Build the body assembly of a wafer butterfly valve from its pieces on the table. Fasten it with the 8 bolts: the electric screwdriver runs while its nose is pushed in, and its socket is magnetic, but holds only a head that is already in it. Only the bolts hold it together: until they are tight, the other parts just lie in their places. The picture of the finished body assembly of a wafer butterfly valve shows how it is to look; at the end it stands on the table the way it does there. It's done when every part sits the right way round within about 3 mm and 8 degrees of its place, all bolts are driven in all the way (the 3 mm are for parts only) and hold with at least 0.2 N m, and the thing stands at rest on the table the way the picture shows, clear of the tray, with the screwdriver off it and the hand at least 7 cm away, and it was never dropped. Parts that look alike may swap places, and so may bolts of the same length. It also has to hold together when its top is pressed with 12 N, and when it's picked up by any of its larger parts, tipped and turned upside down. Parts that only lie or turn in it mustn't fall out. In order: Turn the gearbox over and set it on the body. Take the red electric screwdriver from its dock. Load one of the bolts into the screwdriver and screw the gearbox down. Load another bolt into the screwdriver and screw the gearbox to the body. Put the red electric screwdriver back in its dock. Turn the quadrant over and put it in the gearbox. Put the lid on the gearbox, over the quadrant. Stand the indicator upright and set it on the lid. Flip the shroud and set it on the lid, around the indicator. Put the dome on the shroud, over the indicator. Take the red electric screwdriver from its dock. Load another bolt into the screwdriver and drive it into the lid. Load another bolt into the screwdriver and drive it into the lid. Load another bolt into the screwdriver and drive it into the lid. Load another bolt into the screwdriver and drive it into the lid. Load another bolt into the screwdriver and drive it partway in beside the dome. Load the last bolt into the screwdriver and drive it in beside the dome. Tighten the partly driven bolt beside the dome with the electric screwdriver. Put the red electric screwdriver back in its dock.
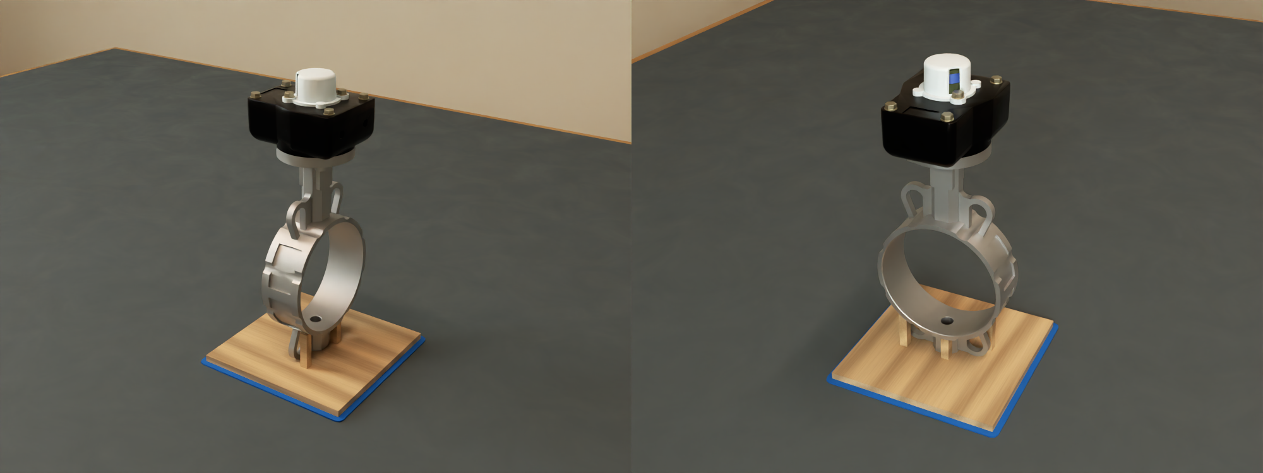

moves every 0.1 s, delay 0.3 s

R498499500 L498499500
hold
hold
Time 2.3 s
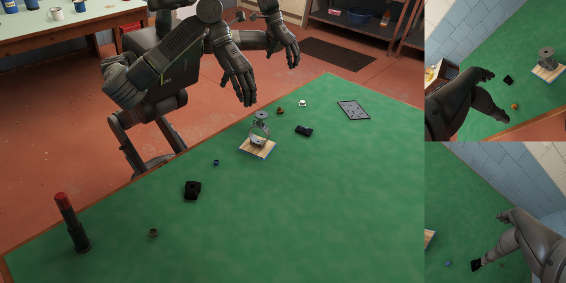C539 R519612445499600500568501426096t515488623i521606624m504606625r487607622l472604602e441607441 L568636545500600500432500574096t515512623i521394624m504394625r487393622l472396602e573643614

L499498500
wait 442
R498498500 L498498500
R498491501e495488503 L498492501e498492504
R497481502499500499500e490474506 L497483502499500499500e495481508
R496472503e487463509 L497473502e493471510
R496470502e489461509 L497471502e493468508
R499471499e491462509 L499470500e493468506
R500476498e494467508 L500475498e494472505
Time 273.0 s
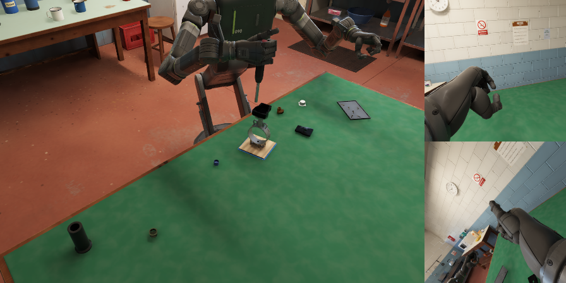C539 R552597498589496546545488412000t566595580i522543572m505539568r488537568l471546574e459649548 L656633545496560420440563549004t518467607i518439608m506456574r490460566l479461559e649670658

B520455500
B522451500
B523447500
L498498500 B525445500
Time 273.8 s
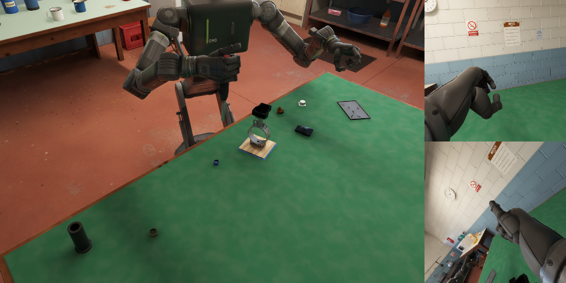C539 R521597469589496546545488412000t566595580i522543572m505539568r488537568l471546574e429649521 L624633516496560420440563549004t518467607i518439608m506456574r490460566l479461559e619670631

B529434501
B530432500
B531432500
B530434500
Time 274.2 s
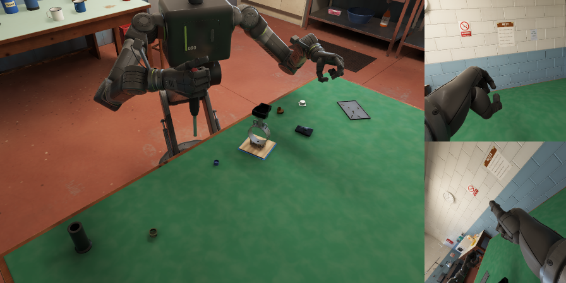C539 R498598448589496546545488412000t566595580i522543572m505539568r488537568l471546574e408649500 L602633496496560420440563549004t518467607i518439608m506456574r490460566l479461559e597670611

B529435500
B528436500
B528438500
B527440500
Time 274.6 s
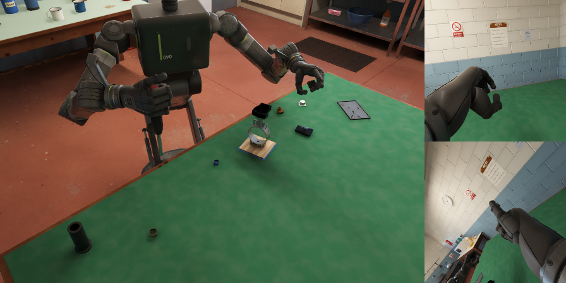C539 R475598426589496546545488412000t566595580i522543572m505539568r488537568l471546574e384649478 L579633474496560420440563550004t518467607i518439608m506456574r490460566l479461559e574670589

B525444500
B523447500
B522451500
B520456500
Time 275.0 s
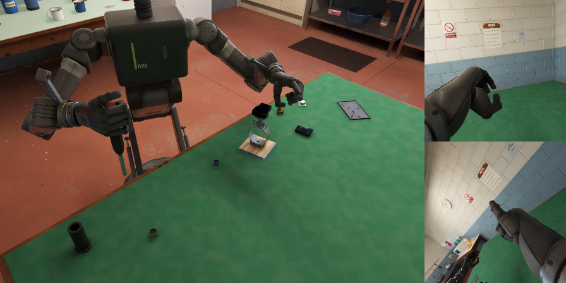C539 R453598406589496546545488412000t566595580i522543572m505539568r488537568l471546574e363649459 L557633454496560420440563549004t518467607i518439608m506456574r490460566l479461559e552670569

B518460500
B515465500
B513470500
B511476500
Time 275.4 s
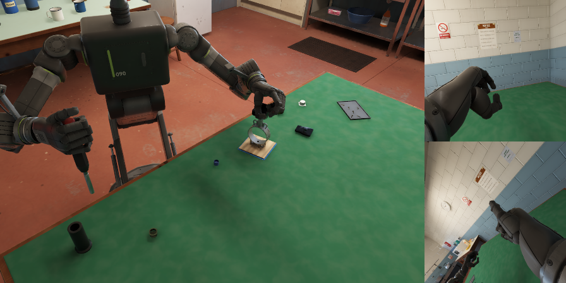C539 R437597391589496546545488412000t566595580i522543572m505538568r488537568l471546574e345649442 L541633439496560420440563549004t518467607i518439608m506456574r490460566l479461559e535670553

B508482500
B506487501
B503493500
hold
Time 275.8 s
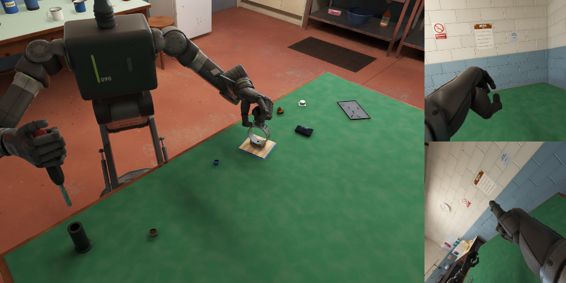C539 R427597382589496546545488412000t566595580i522543572m505538568r488537568l471546574e335649433 L531633430496560420440563549004t518467607i518439608m506456574r490460566l479461559e524670543

hold
hold
hold
hold
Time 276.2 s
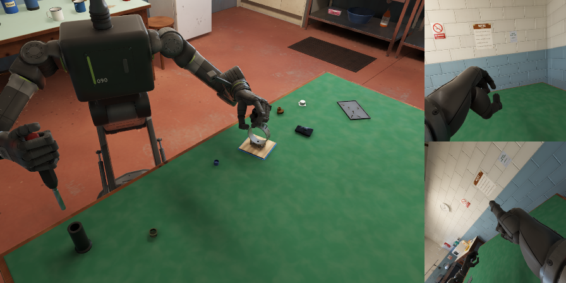C539 R425597380589496546545488412000t566595580i522543572m505538568r488537568l471546574e332649430 L529633428496560420440563549004t518467607i518439608m506456574r490460566l479461559e521670540

hold
hold
hold
hold
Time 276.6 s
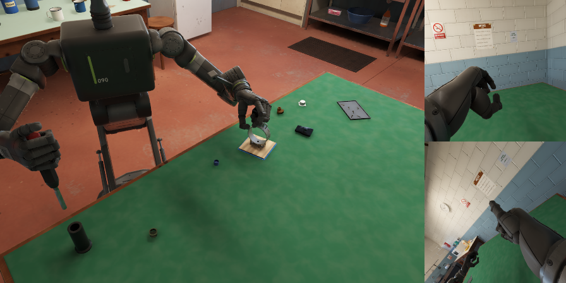C539 R425598380589496546545488412000t566595580i522543572m505538568r488537568l471546574e332649430 L529633428496560420440563549004t518467607i518439608m506456574r490460566l479461559e521670540

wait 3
R499497502
R498490503
R495485507
R489491518500500500500
R484506526500500499500
R486529521500500499500
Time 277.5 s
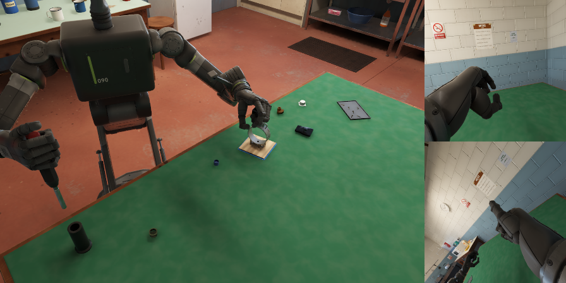C539 R425596381589496546545488412000t566595580i522543572m505538568r488537568l471546574e332648430 L529633428496560420440563549004t518467607i518439608m506456574r490460566l479461559e521670540

R492545512500500498500
R498551504
R500547502
R500539501
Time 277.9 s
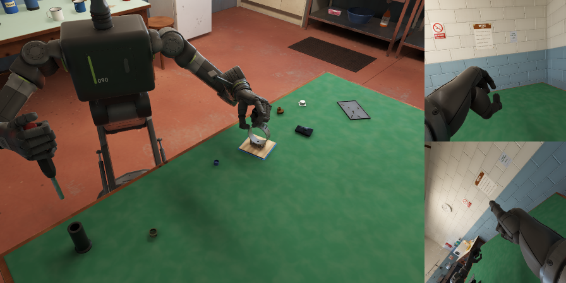C539 R421597387589495546545488412000t566595580i522543572m505538568r488537568l471546574e324652435 L529633428496560420440563549004t518467607i518439608m506456574r490460566l479461559e521670540

R500531502
R499519501
R499512501r500501497
R499507501
